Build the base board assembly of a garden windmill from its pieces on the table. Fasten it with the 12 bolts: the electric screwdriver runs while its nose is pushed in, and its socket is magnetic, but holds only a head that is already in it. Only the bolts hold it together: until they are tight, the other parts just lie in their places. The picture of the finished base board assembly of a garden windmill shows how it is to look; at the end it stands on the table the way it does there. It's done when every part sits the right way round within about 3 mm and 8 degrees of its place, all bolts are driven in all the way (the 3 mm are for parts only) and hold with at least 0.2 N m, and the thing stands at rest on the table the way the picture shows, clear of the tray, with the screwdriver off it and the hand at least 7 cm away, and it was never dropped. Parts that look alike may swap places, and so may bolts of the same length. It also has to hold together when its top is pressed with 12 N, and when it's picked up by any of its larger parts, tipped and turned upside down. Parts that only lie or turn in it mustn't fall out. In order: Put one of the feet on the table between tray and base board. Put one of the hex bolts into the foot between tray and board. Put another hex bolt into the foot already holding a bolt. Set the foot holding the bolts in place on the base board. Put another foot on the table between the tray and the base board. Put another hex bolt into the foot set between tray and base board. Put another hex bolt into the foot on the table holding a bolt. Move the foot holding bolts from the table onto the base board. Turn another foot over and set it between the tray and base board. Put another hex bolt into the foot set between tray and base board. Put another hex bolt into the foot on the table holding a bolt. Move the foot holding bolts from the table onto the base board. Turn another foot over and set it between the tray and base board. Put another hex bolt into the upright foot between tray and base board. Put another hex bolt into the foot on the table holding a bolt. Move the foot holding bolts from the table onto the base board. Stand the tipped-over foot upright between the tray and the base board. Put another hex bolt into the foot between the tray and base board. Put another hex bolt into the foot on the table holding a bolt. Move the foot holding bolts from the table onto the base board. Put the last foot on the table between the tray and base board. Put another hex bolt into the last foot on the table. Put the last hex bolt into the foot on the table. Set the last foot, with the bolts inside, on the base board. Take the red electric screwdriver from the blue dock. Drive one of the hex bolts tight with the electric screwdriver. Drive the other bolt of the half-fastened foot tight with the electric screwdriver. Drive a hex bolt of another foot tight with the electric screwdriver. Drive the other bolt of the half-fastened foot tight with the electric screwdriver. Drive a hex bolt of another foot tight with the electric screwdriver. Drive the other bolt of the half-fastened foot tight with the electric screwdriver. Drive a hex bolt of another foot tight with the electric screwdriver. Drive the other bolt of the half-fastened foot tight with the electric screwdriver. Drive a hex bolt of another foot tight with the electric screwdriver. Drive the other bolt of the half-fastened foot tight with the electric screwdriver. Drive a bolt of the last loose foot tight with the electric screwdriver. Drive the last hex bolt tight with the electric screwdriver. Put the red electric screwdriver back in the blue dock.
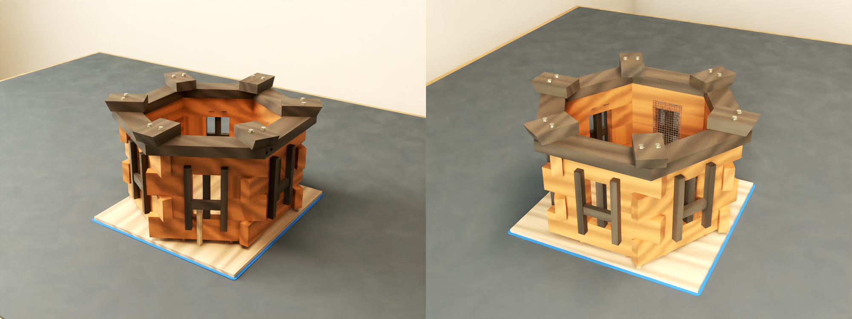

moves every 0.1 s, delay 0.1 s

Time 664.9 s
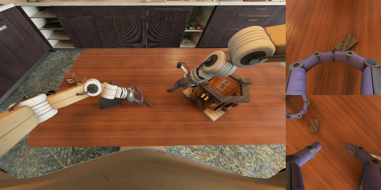C555 R541598334467588535569497572048t500468646i500532646e612514290 L503630339569565531525519405000t500507630i500494630e407578287 E500555

L525499499493491486500
L522501500493491486500
L519505499493492487500
L515509499495494490500
